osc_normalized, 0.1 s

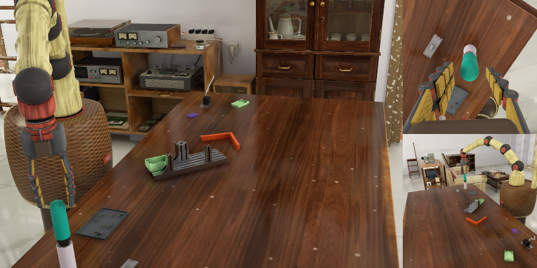R 416 -657 234, 0 1 -100, -88 -47 -1, 58. Base. Camera 1052 -1520 809, -27 88 -39, 96 27 -4

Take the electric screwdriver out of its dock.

[-0.001, 0.001, -0.121, 0.000, 0.000, 0.000, 0.13, 0.000, 0.000, 0.000]
